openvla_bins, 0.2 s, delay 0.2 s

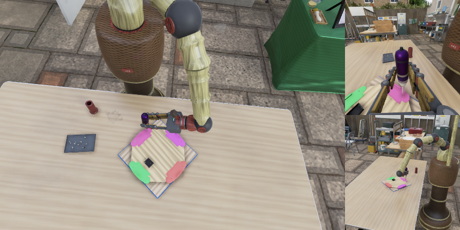R -129 30 872, -94 -2 33, 18 -88 44, 34. Base. Camera 959, 8 -44 -89

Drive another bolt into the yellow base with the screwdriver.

128 128 129 128 128 128 40 128 128 128
